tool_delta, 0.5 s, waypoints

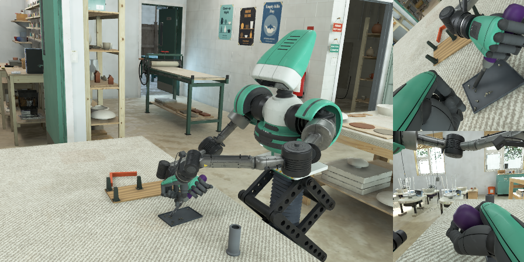R 84 611 1361, 80 60 -1, 32 -44 -84, 0, tips 35 62 103, 19 35 71, 5 36 68, -9 32 63, -22 32 60. L -42 590 1209, 0 100 0, 61 -1 -80, 0, tips 21 -44 81, 17 -47 124, 6 -43 74, -10 -40 66, -22 -39 60. Base. Camera 686, 1 25 97, 100 -5 0

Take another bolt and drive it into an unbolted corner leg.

R482500496501495497500t499503499i502510483m501509488r499511491l499510488 L500500500t500500500i500498501m500500500r500500500 B500500500
